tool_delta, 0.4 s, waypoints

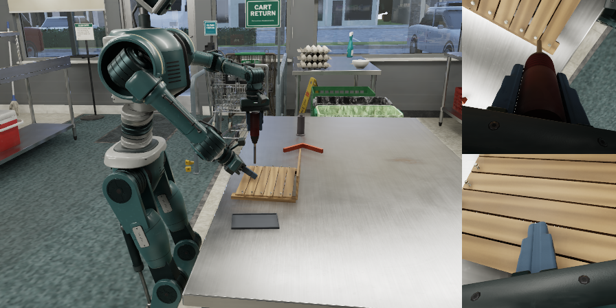R 73 597 1526, 75 64 18, 22 1 -98, 0. L 85 443 1662, 0 100 1, -100 0 -9, 37. Base. Camera 631, -1 32 95, 100 2 0

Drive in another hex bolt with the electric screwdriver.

R495502503499498500500 L502492502500500500463 B500500500
